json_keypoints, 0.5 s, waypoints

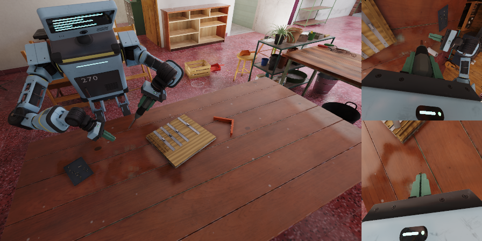R 525 -10 93, 14 55 -82, 97 -25 0, 2. L 556 186 264, -15 -59 -79, -20 -77 61, 34. Base. Camera 1260 88 766, -70 29 -66, 40 91 -3
{"right": {"points": [508.6, -75.9, 191.8, 514.8, -7.4, 92.8, 535.9, -12.8, 92.8]}, "left": {"points": [573.7, 256.6, 359.0, 550.4, 165.0, 280.3, 561.2, 206.1, 247.5]}, "base": [0.0, 0.0, 0.000]}

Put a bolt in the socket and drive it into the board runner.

{"right": {"points": [496.3, -29.5, 190.5, 507.7, 53.2, 103.7, 527.5, 48.0, 103.7]}, "left": {"points": [573.3, 257.2, 359.7, 553.4, 178.2, 271.0, 557.4, 193.5, 258.7]}, "base": [0.1, 0.2, 0.000]}
